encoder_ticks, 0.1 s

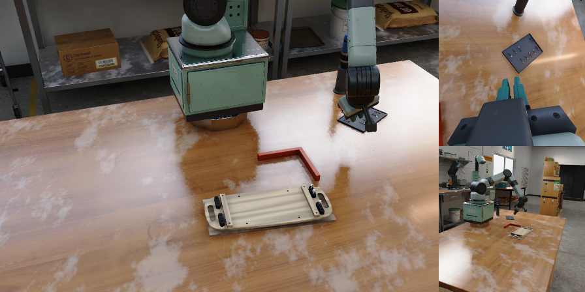R joints -68 64 -41 106 -98 -76 -26, 261 334 857, -49 37 -79, 6 92 40, 12. Camera 1178 -361 1541, -77 24 -59, 30 95 0
1274,2780,1577,3251,936,1181,1747,12

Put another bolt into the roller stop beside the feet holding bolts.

1262,2822,1591,3140,852,1131,1829,12
